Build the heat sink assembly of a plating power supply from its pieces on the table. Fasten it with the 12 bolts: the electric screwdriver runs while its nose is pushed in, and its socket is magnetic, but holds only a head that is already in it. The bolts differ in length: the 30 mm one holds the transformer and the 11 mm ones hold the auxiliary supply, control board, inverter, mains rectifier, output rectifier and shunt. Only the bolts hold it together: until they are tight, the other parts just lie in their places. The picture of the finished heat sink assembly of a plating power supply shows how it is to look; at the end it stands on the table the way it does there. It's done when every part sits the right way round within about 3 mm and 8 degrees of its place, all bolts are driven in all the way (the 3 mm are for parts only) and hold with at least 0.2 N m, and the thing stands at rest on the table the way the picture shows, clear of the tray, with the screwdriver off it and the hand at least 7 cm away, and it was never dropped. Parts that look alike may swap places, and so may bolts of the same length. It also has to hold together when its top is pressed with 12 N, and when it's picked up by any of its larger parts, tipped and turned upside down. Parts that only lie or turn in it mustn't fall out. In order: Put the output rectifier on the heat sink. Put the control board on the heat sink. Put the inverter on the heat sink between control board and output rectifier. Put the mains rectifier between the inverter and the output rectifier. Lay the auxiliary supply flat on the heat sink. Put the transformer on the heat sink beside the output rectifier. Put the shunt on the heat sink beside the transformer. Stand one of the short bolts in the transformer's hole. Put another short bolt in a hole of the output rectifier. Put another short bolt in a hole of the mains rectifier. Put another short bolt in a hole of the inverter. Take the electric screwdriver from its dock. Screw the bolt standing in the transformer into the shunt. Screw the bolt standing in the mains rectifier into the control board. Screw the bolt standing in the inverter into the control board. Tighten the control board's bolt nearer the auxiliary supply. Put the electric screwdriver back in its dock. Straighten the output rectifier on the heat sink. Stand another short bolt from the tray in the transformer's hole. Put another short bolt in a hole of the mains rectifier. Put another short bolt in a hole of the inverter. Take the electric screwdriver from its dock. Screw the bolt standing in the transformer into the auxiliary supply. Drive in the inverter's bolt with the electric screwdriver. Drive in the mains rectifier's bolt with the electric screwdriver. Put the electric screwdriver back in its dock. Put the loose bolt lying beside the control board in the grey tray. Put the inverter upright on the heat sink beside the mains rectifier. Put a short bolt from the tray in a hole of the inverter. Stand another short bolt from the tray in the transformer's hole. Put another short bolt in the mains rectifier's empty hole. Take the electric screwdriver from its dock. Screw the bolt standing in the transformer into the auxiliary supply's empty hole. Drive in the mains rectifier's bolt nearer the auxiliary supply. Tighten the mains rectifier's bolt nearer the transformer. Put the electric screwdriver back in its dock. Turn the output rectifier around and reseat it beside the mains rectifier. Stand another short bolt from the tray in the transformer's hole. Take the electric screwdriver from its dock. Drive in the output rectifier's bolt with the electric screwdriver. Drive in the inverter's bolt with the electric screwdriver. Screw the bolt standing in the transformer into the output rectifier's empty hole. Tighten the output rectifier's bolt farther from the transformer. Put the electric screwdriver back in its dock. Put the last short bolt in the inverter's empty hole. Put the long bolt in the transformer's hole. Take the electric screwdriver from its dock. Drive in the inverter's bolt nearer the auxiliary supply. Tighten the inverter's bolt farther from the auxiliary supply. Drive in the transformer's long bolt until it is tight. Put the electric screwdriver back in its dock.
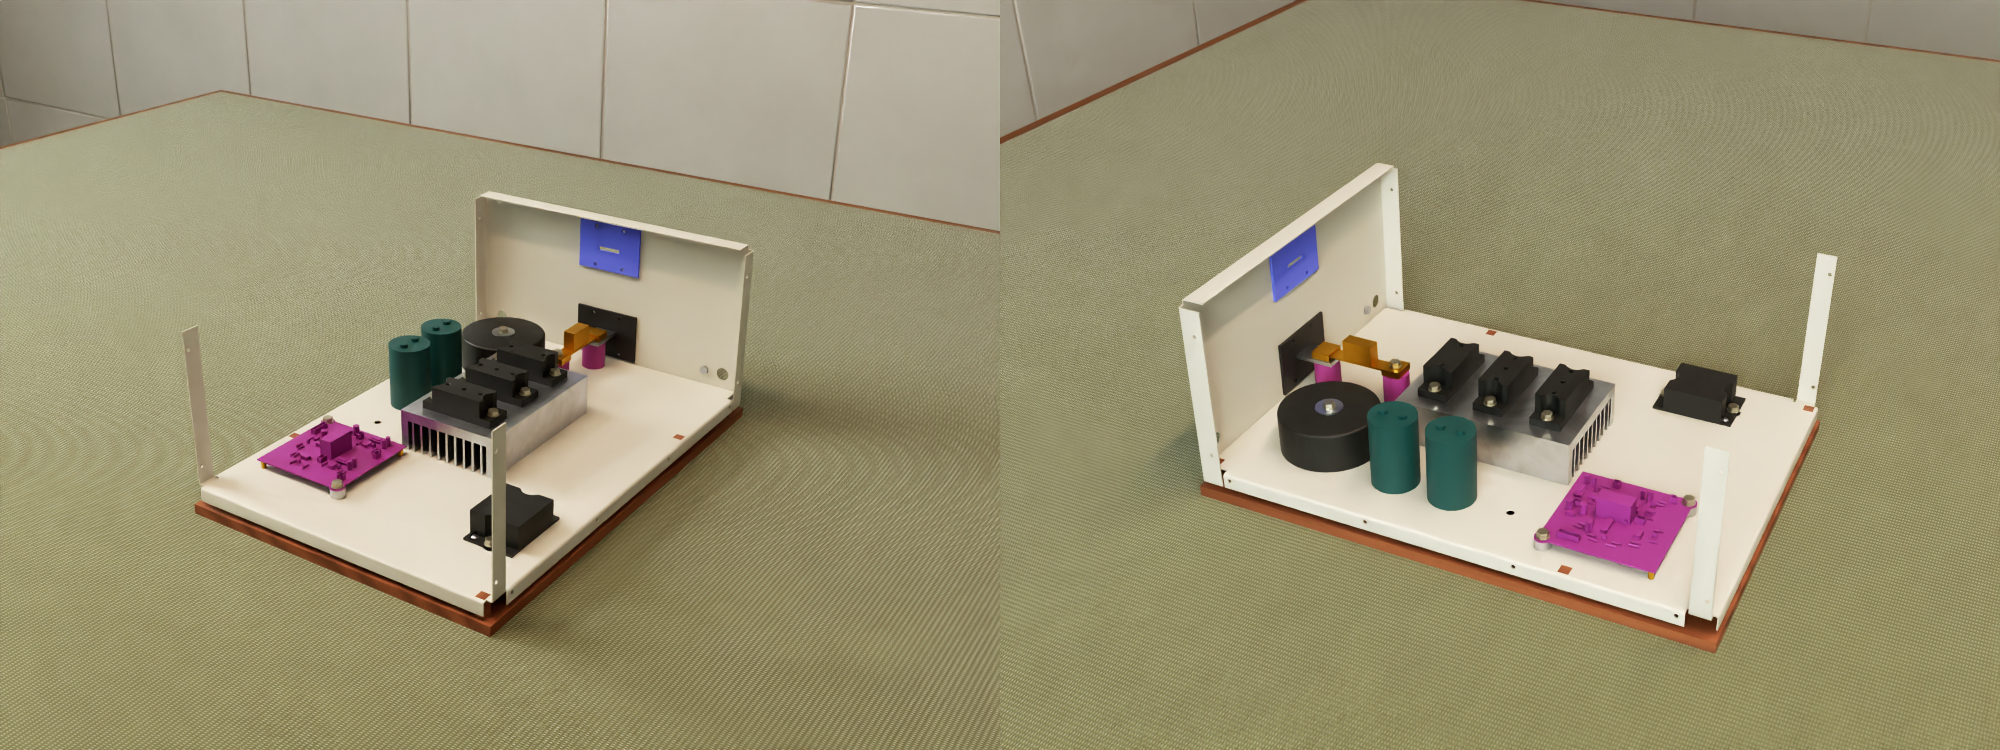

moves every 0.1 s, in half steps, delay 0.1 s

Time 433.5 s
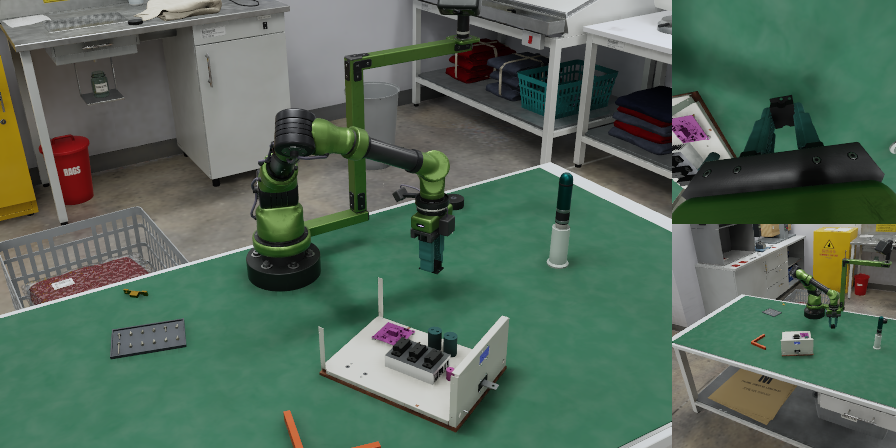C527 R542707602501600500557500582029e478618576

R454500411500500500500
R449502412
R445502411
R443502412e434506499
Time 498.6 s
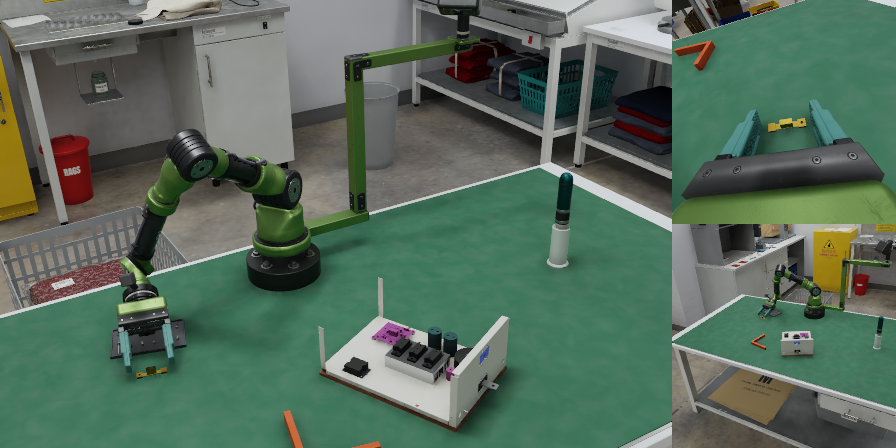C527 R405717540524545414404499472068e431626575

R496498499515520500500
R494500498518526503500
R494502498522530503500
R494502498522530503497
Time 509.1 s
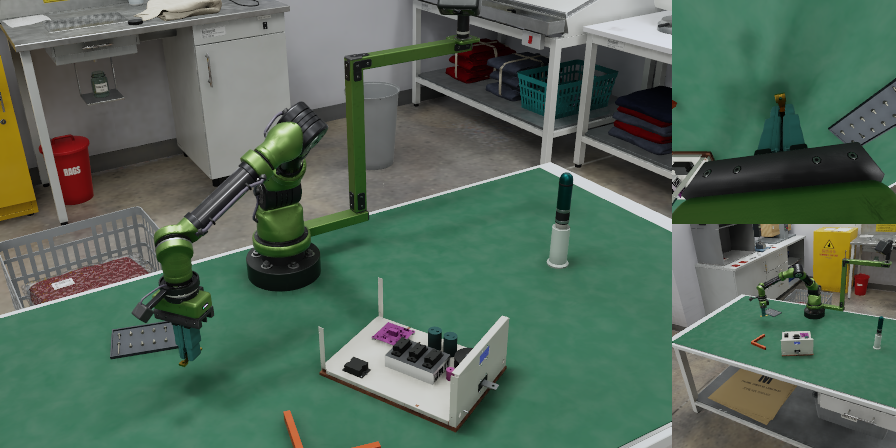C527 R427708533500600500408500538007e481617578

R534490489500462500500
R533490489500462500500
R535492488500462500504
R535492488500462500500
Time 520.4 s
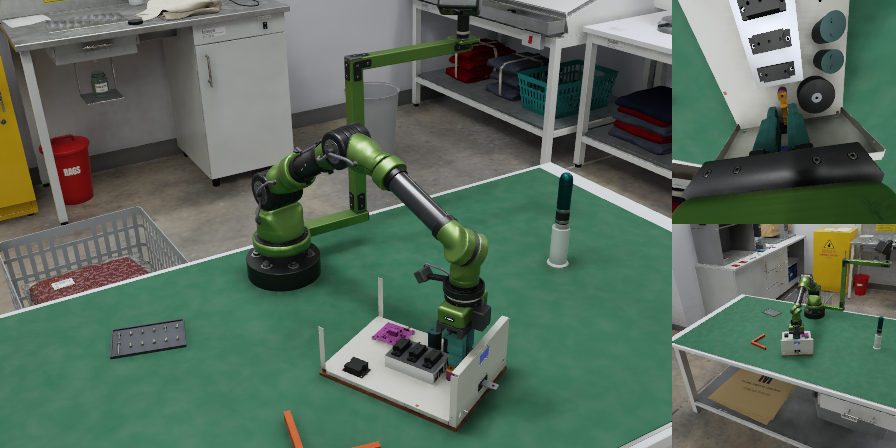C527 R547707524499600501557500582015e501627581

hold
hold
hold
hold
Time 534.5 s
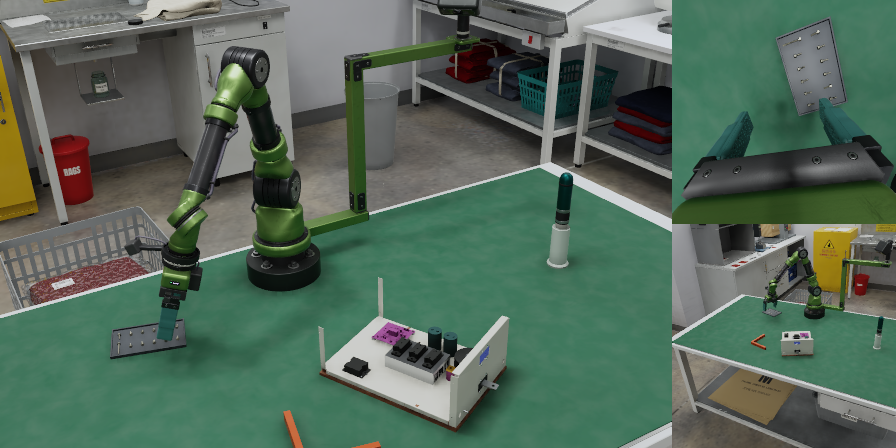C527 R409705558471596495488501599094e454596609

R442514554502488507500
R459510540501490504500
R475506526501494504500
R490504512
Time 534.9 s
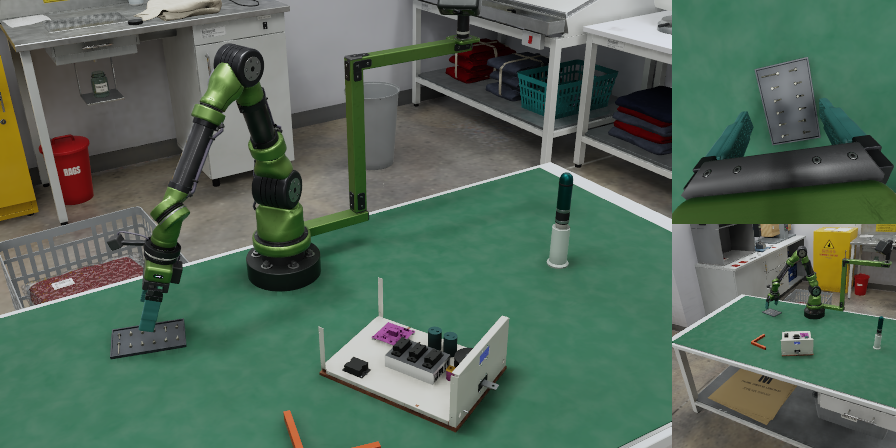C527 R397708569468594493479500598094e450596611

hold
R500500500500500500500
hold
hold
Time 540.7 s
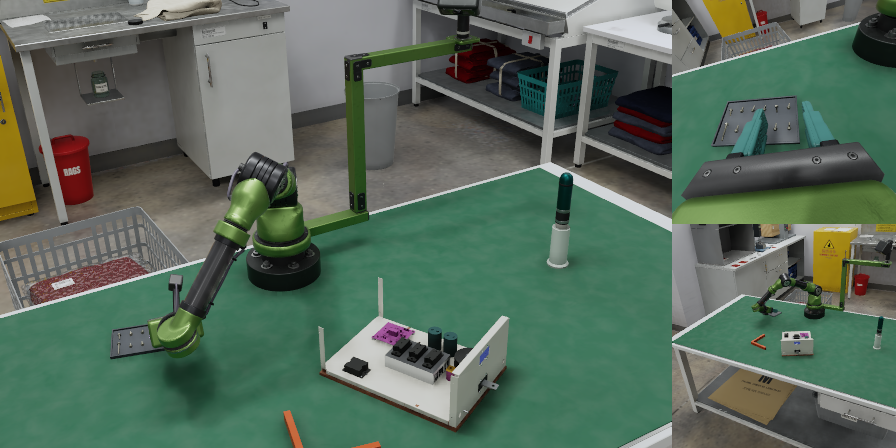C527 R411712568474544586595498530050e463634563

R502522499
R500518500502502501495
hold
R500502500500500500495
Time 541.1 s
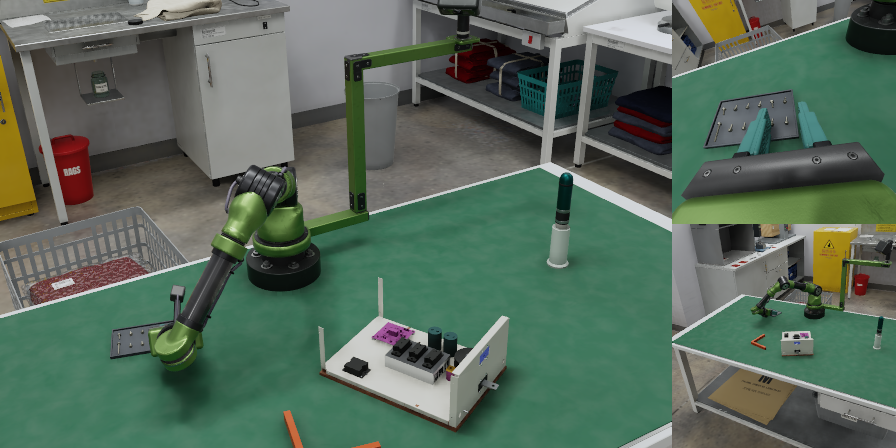C527 R412716567477543588597500525040e462639561

R500500500
R500500500500498500495
hold
R500500500500500500494
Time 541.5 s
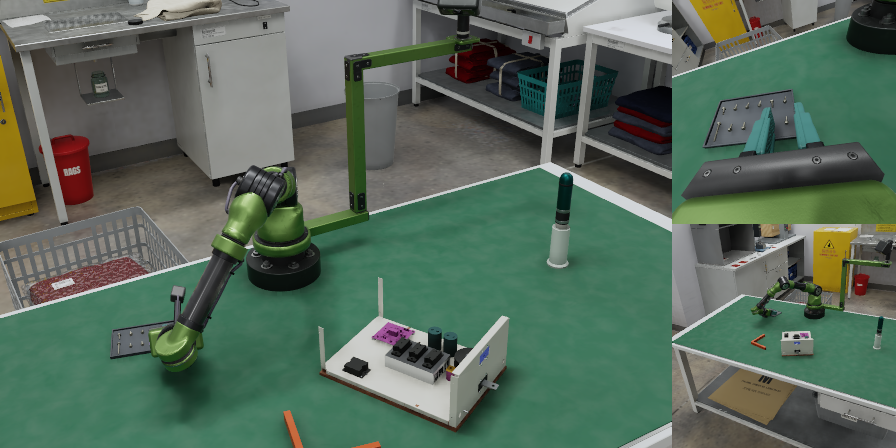C527 R412716567476543587597500526030e462639560

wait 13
R500500500500500500495
hold
hold
hold
hold
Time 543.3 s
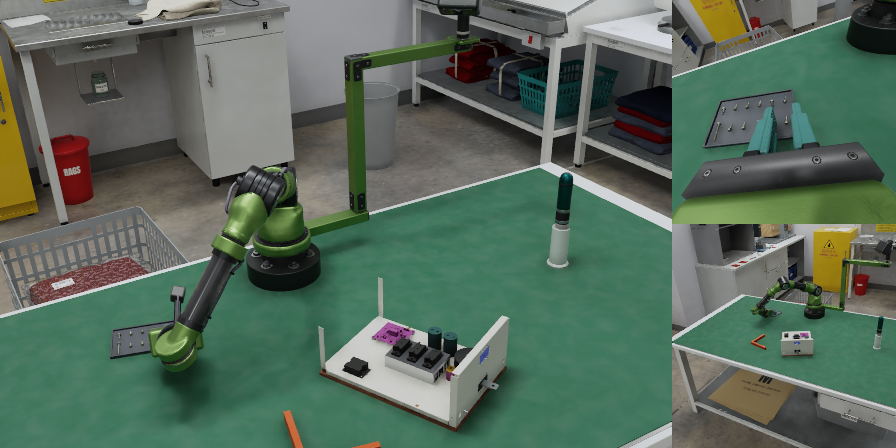C527 R412717567477543587597500526024e462639561

R500500500500500500495
hold
R500500500500500500496
hold
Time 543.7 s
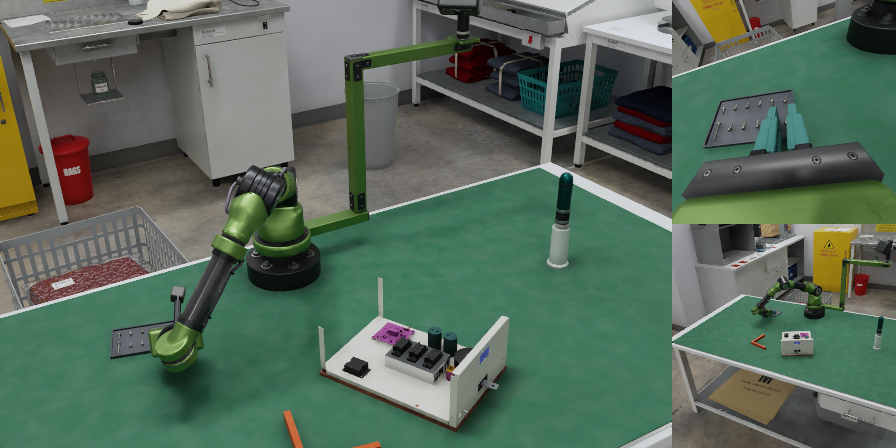C527 R412717567477543587597500526014e462639561

hold
hold
R499506502501502496500
R499512504500504492500
R499514504501504490500
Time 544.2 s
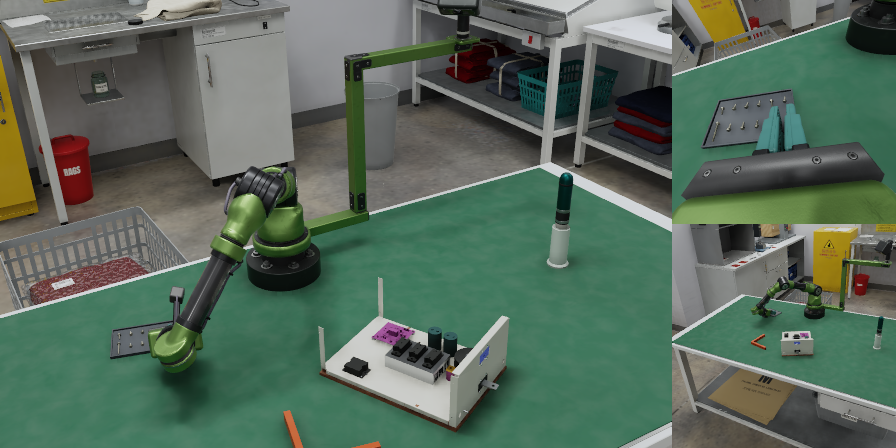C527 R412717568478543588597498525010e461640560

R497512503503504490500
R499508502502504494500
R499502502
hold
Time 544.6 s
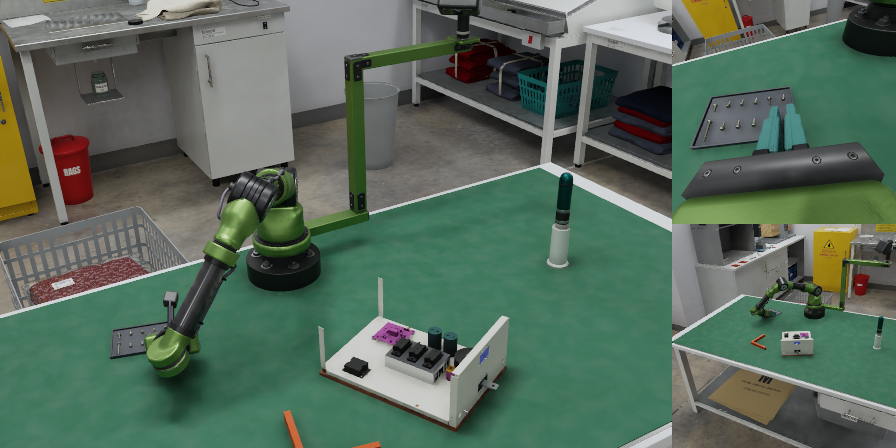C527 R411719568483543589597493522009e458642560

hold
hold
R500502500500500500497
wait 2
R500500500500500500508
hold
R498502499499498502497
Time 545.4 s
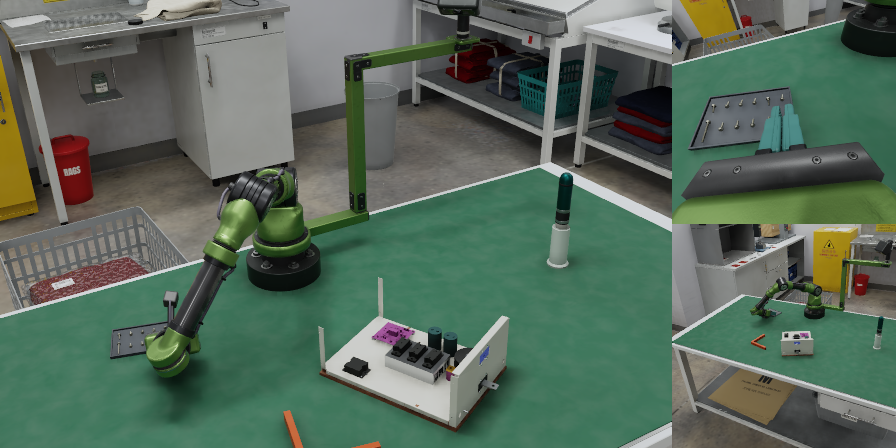C527 R412719568484543589597492522006e458642560

R500502500499500502497
hold
R500500500500500500500
hold
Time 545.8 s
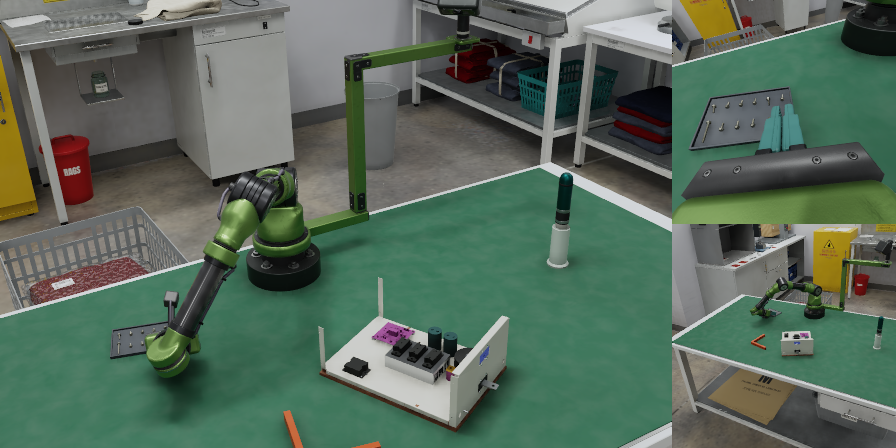C527 R412719568483543589597493522005e458642560

hold
hold
R498500499500500500508
hold
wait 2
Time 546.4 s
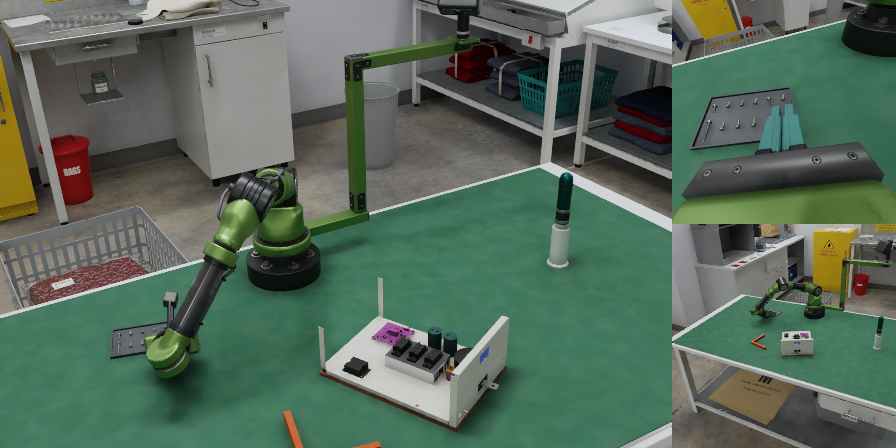C527 R411719568483542589597493522005e458642560

hold
R502498501500500500506
R502492501
R500486500
R500480500
R510476495496498499500
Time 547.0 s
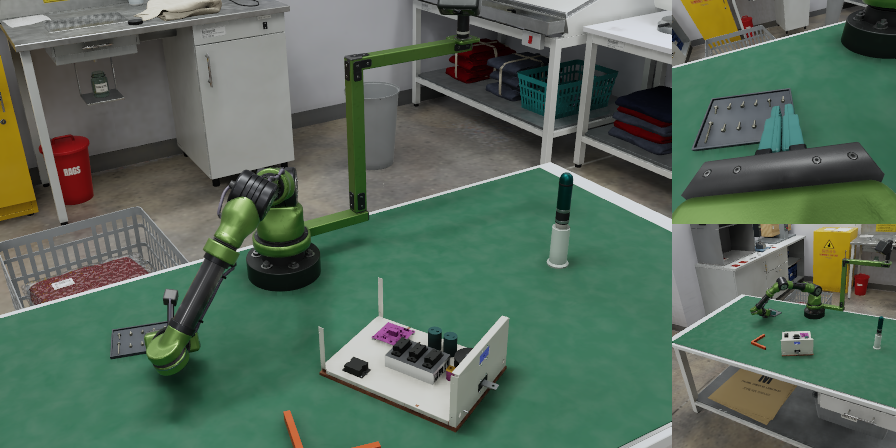C527 R411718568483543589597493522005e458641560

R523472486493496496500
R540468477488494492500
R556460467481492488500
R570456463475490484500
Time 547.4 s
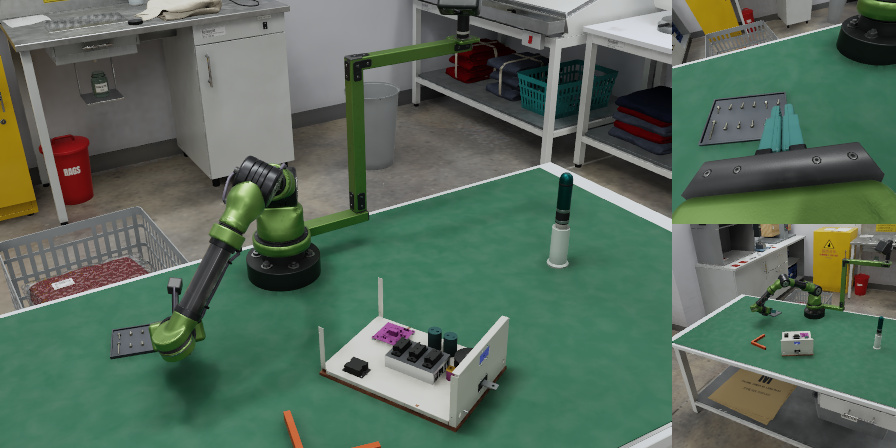C527 R416712566482548586596491525005e462634563

R578458463474488484500
R584466465474488484500
R590474464472488483500
R591482467472488481500
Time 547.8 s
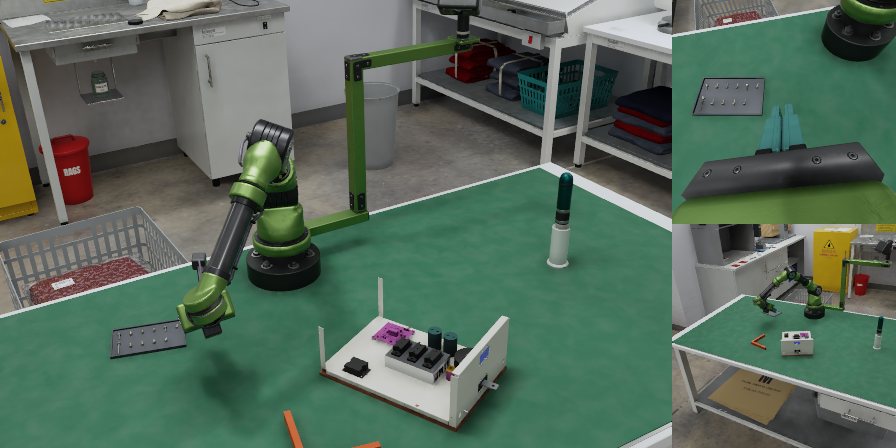C527 R432703558482565573592486536005e468620573

R594486474472486481500
R596490481472486483500
R596492485472488483500
R599498490474490484500
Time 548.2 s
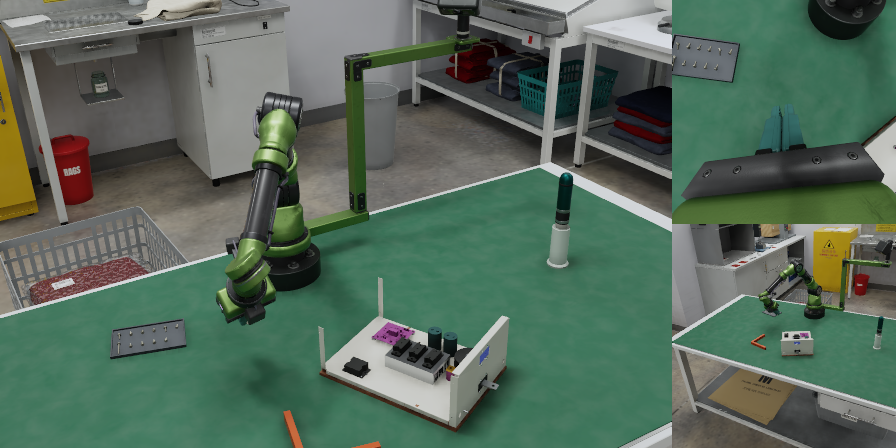C527 R452700552484581556586483548005e472610583

R600504493475490484500
R604508496479490485500
R606506496483492488500
R604504496484494489500
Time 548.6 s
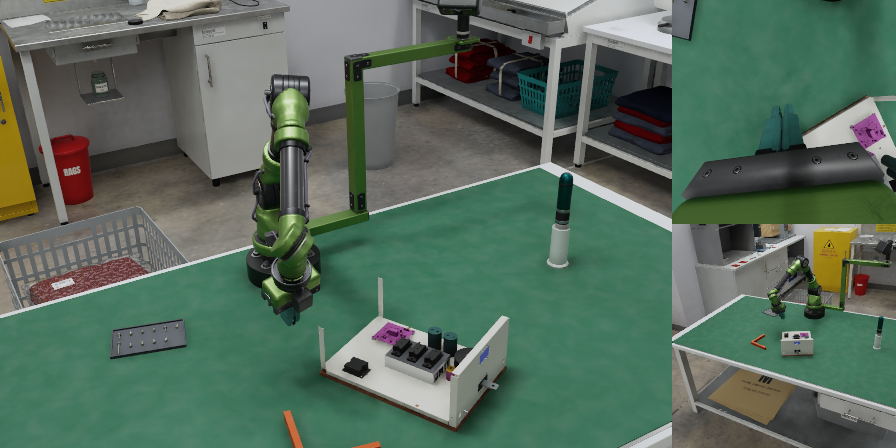C527 R474701550490591539580484558005e476605592

R600504495484494489500
R601506491483492488500
R603506485479490487500
R604506481477490487500
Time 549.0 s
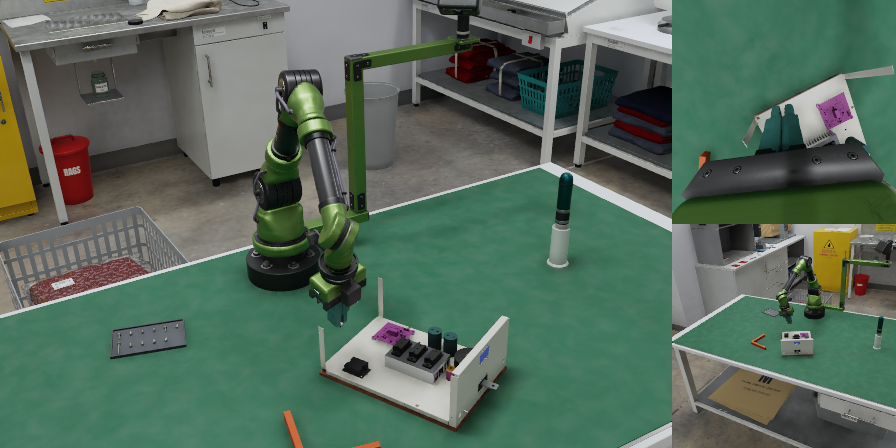C527 R496702549496596528575485564005e481604595

R602506481475490484500
R601506478474488484500
R601506476474488484500
R603508477474488484500
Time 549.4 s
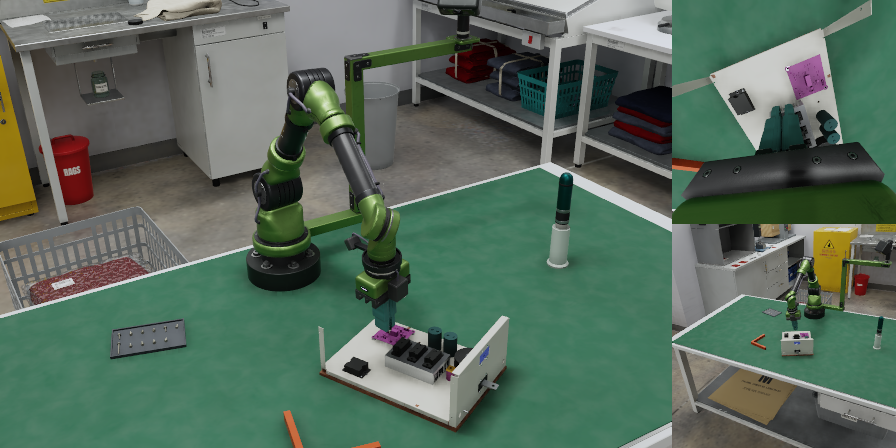C527 R518703544504599510568490572005e486605597

R603508479474488484500
R596510479475490484500
R589514481477490485500
R570518483483492488500
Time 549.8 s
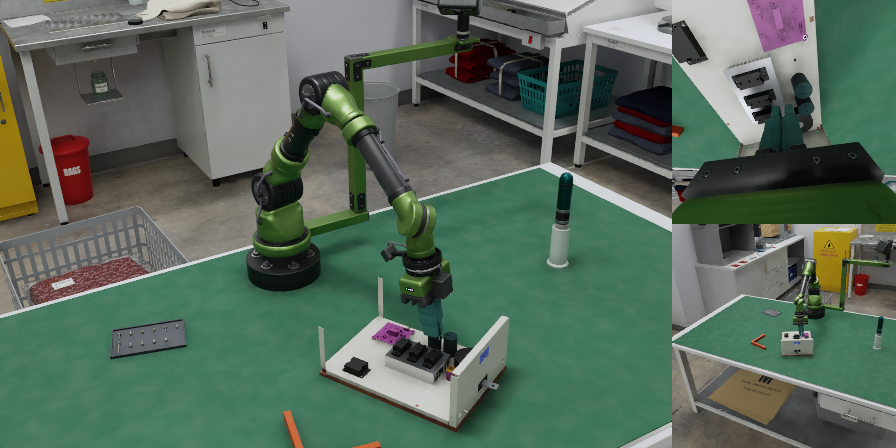C527 R540705540516598492561496579005e492607597

R547524489488494492500
R523526492
R507520496
R501512498
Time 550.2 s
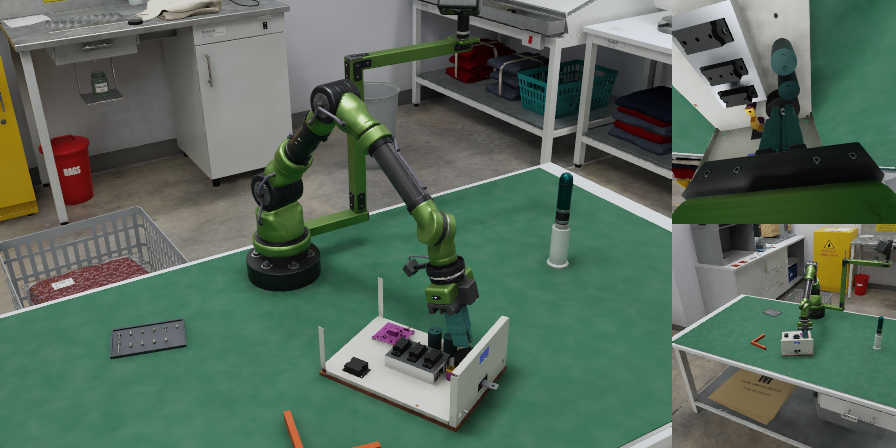C527 R551709537522596484558500582005e497611595

R499506498498500499500
hold
hold
hold
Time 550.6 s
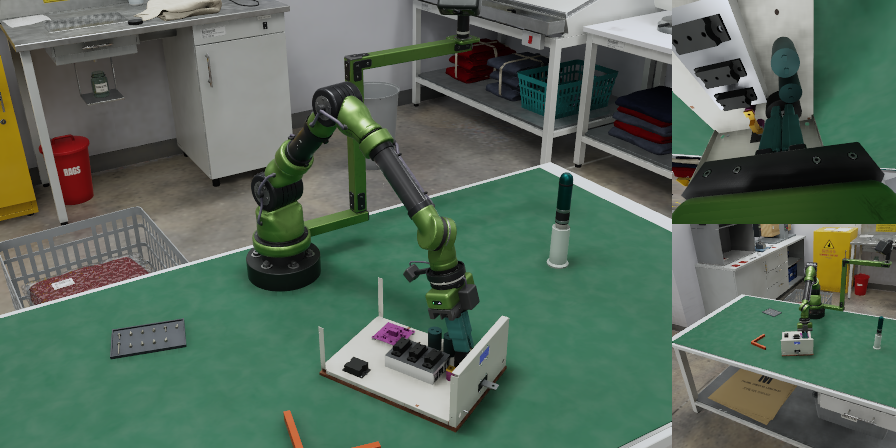C527 R551711537522596483558501582005e497612595

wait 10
R500498500
R499498498
hold
hold
hold
hold
hold
hold
R500502500
hold
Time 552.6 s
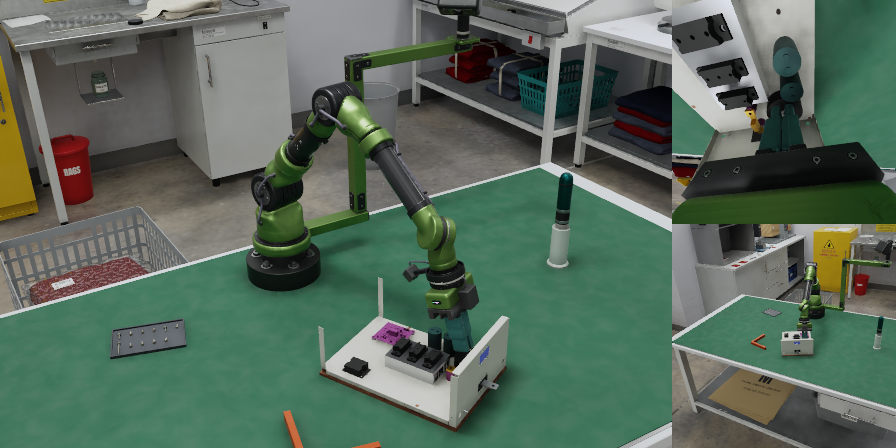C527 R551711537522596483558501582005e497612595

R500504500
hold
R500504500
hold
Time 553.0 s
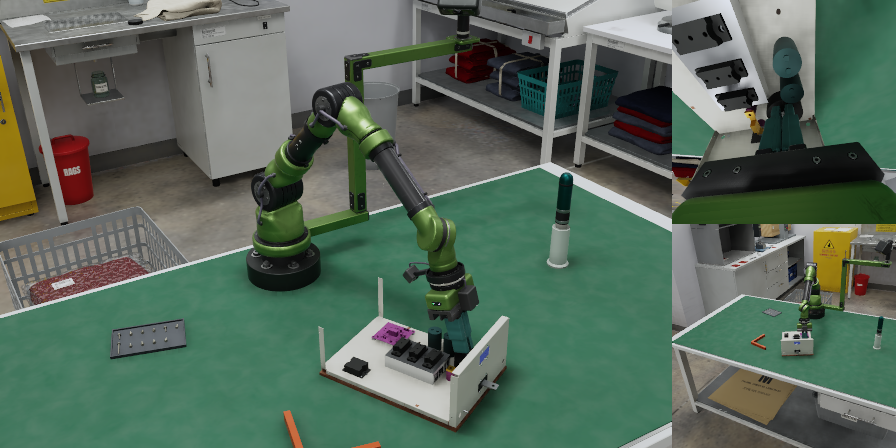C527 R551712536522596483558501582005e497612594

R500502500
R500502500
hold
hold
hold
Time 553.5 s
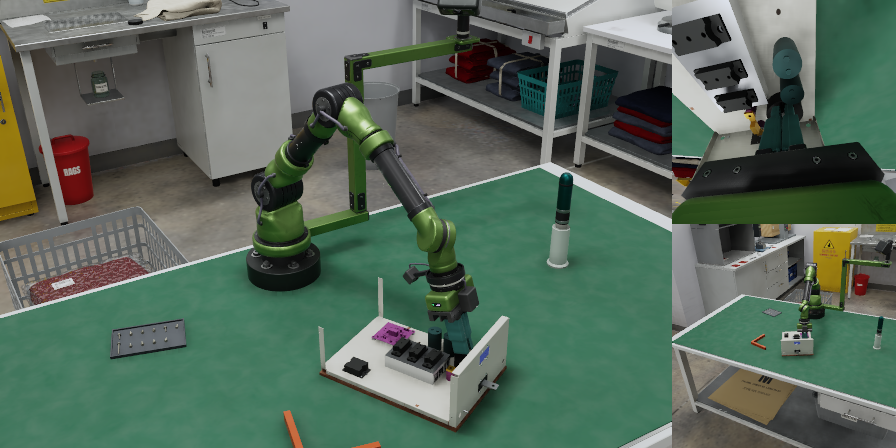C527 R551712536522596483558501582005e497612594

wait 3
R500502500
R500504500
R500504500
hold
R500502500
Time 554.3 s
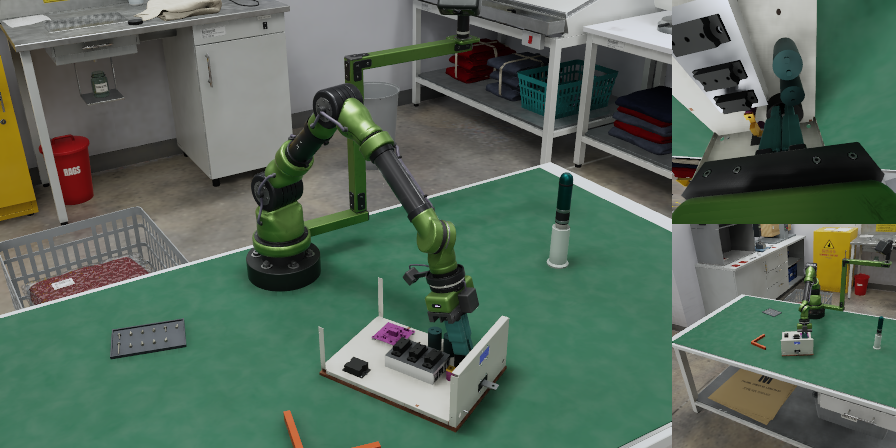C527 R551713536522596483558501582005e498612594

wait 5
R500500500500500500509
R500502500
hold
R500502500
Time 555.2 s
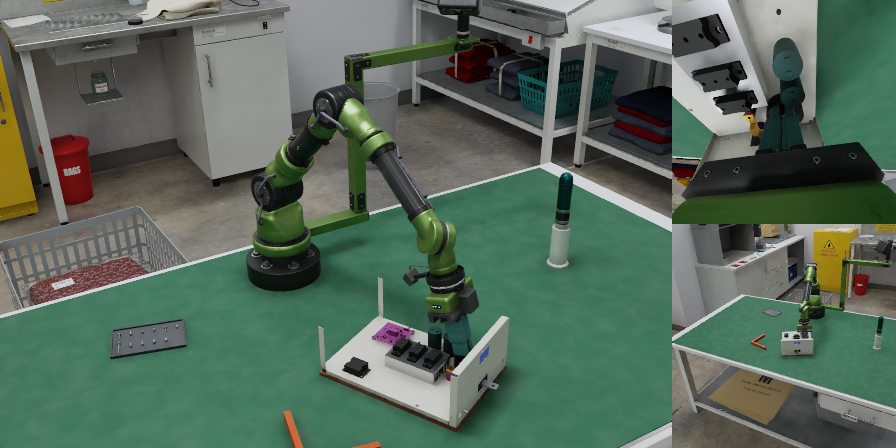C527 R551713536522596483558501582006e498612594

hold
R498502499500500500509
hold
R500502500
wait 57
R500502500500500500514
R500502500500500500510
hold
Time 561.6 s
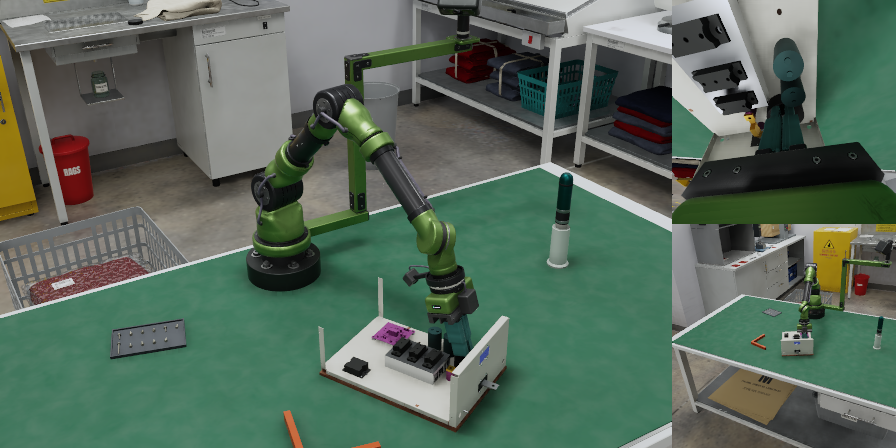C527 R551713536522596483558501582006e498613594

hold
hold
R500496500
R500490500
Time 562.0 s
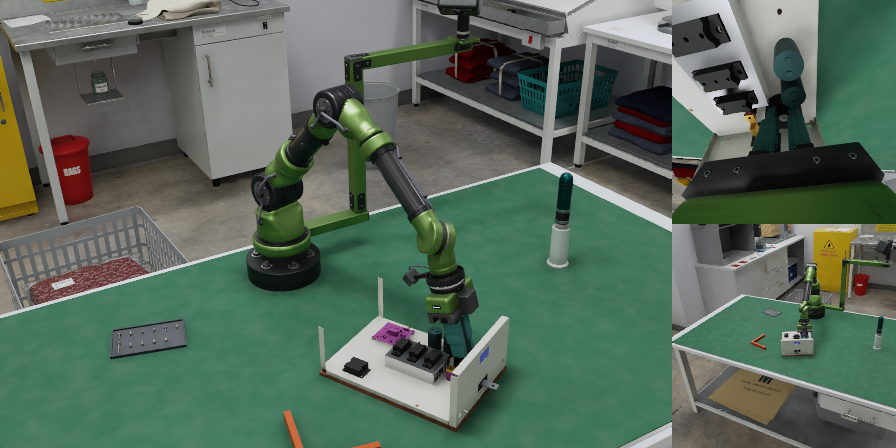C527 R551713536522596483558501582016e498613594

R500480500
R498476499
R488476505503502503500
R470480508509504505500
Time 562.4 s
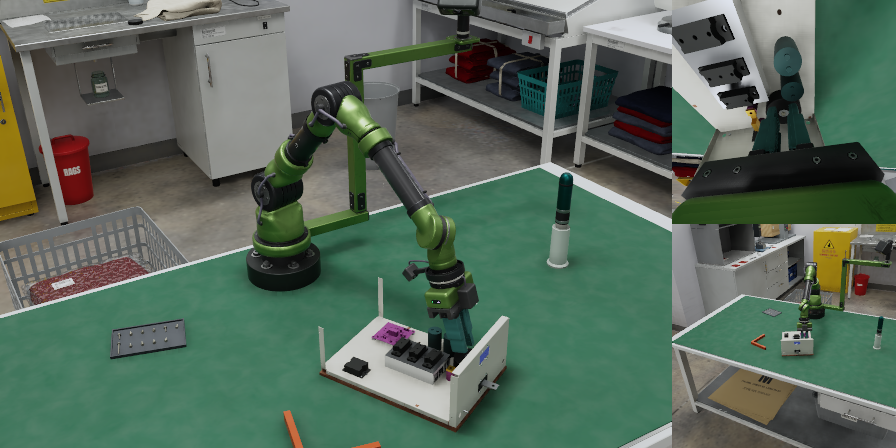C527 R550710536522596483558501582016e497611595

R445482515514506508500
R423484521517510512500
R411484524521512515500
R403484525525512516504
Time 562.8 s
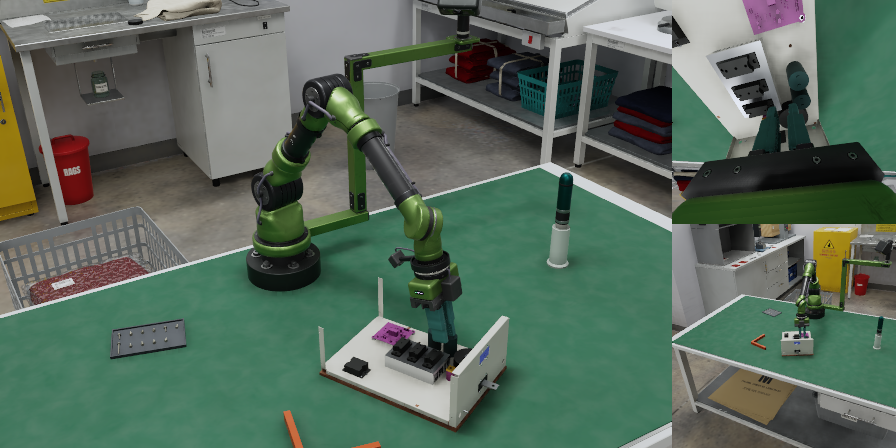C527 R540706540516598491562497579016e492607597

R398484528526512516500
R397484532526514516500
R397484532526514516500
R397486530524512518500
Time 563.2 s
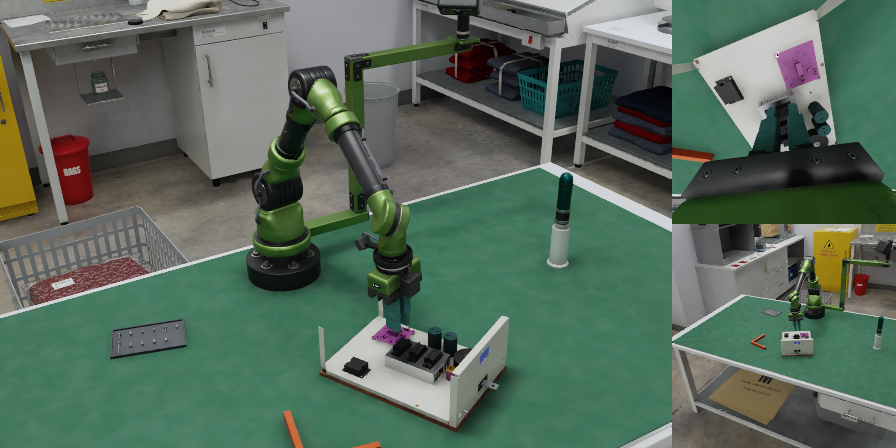C527 R519702546505600508569490571016e485604598

R398488526523512515500
R398490519523510515500
R397494509521510515500
R398498501517508512504
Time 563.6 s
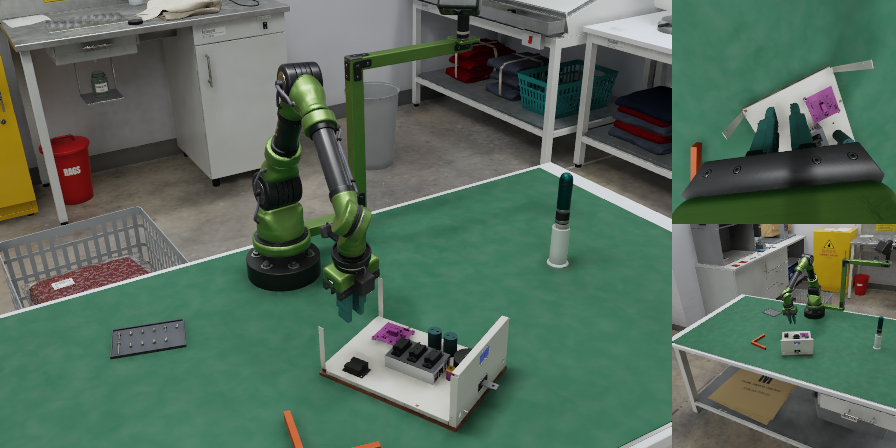C527 R497699551496597525576487563020e479602599

R399498497514508508500
R401498497514506510500
R401498497516508511500
R400498499517508512500
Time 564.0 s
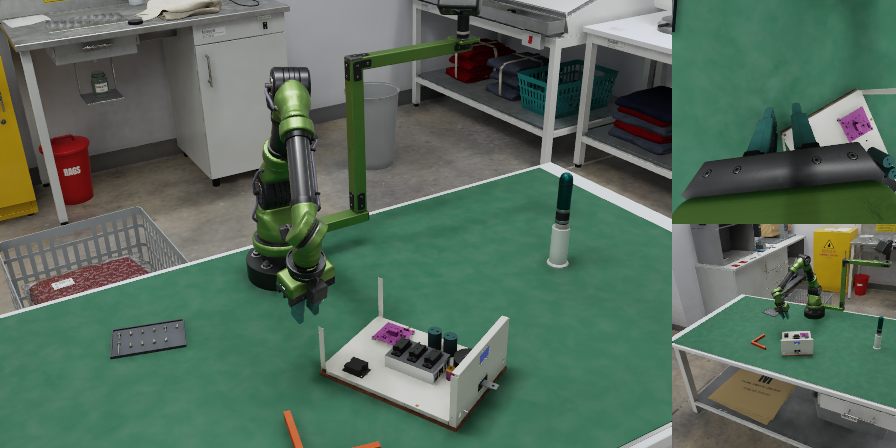C527 R475699551491593536581486557024e475603595

R398498505519510512500
R399498509523512515500
R402500514526514518500
R404502519528514519500
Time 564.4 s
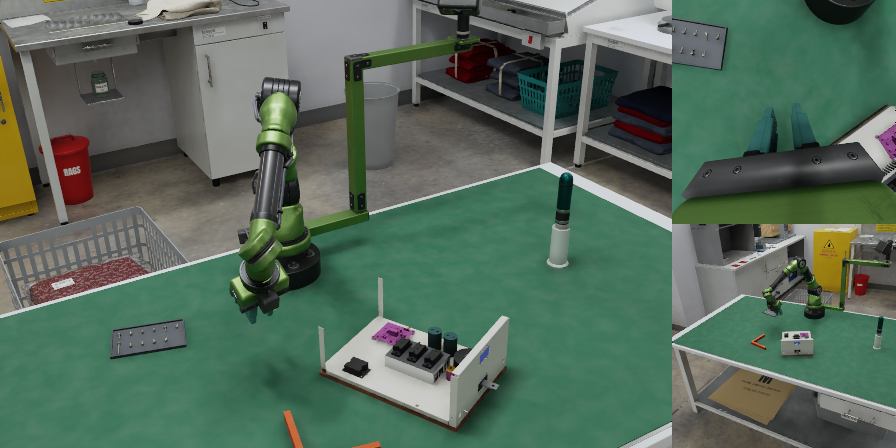C527 R454698552486585550586486548024e471607587

R406508526528514519500
R405514532528512519500
R407518537526512516500
R413520539526514516500
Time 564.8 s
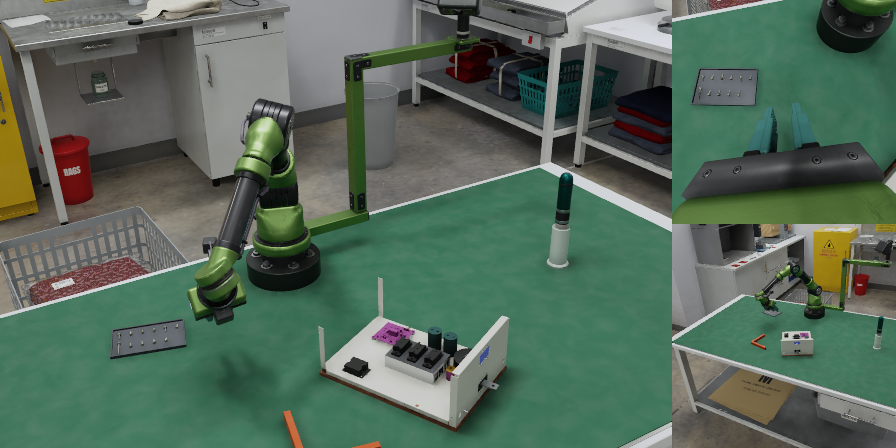C527 R433700557482571568592489536024e467615577

R424526546526514518500
R433532555524512518500
R447538559523510515500
R457540558519510512500
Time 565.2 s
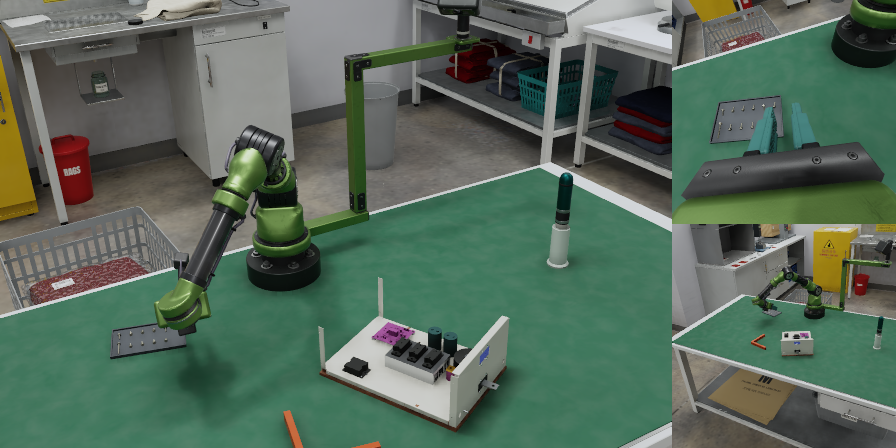C527 R417705567482554582597495525024e461625569

R470542545514508510500
R481540528508504507500
R492532514
R499520504502500501500
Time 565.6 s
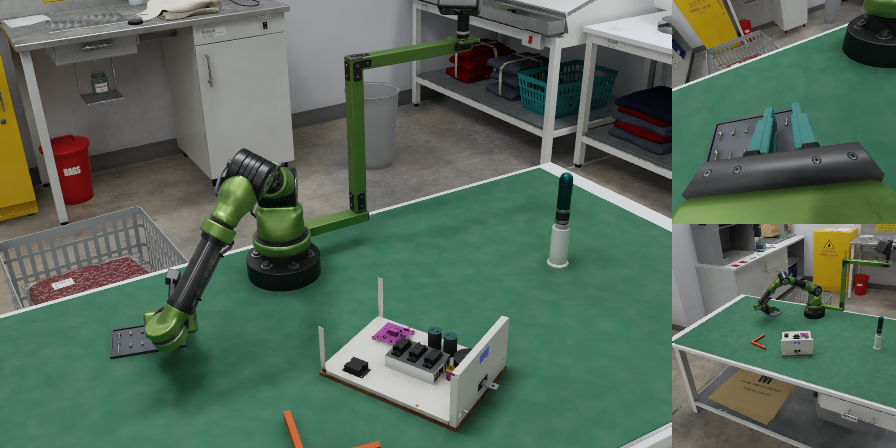C527 R409714577483543589598500519024e458633564

R500510500
hold
hold
hold
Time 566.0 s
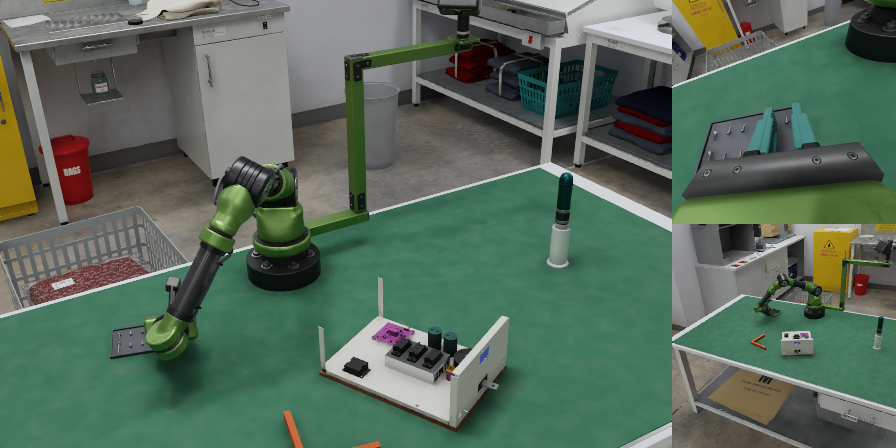C527 R409717578483542589598500519024e457636562

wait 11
R500500500500500500495
hold
hold
hold
R500500500500500500495
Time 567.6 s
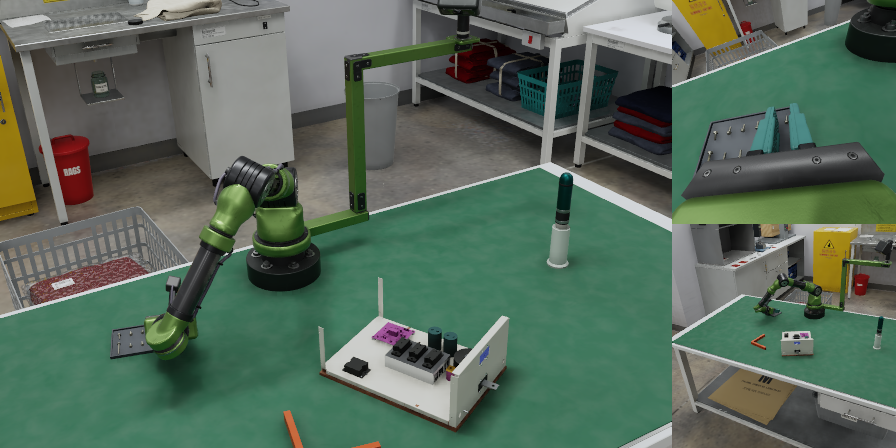C527 R409717578483542589598500519019e457635562

hold
R500500500500500500496
hold
hold
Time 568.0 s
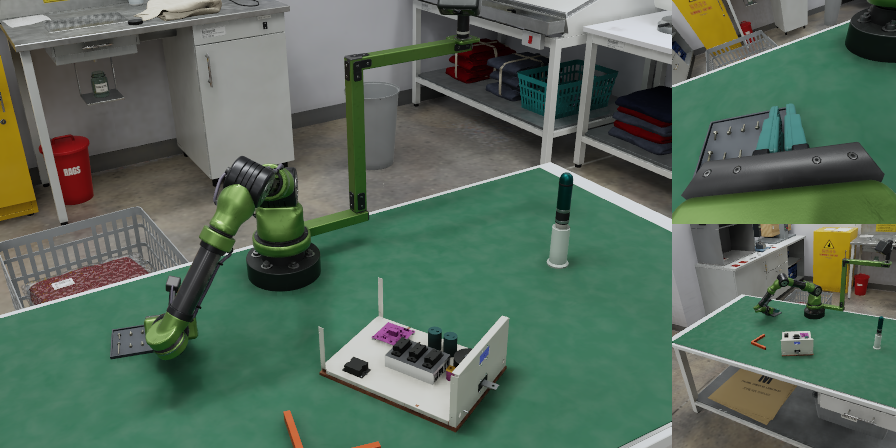C527 R409717578483542589598500519009e457635562

R500504500499502498500
R501508502500504494500
R501510504500506492500
R498510506500506492500
R497506503500504494500
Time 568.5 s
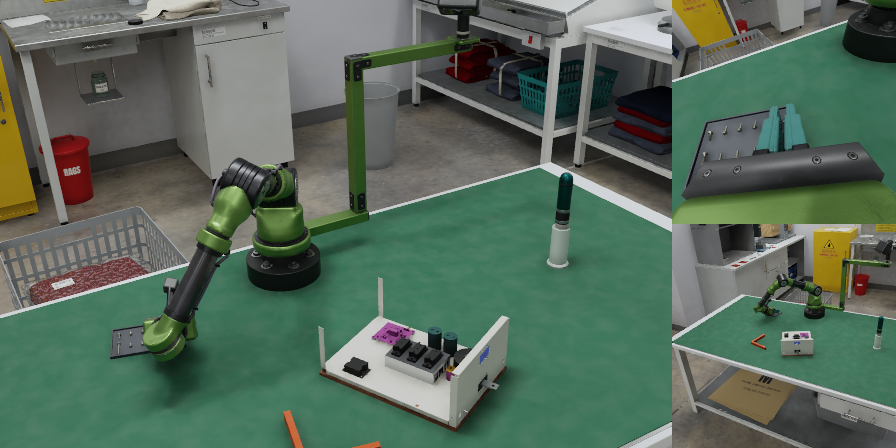C527 R409718578487543589599496516009e455636562

hold
hold
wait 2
R500502500
hold
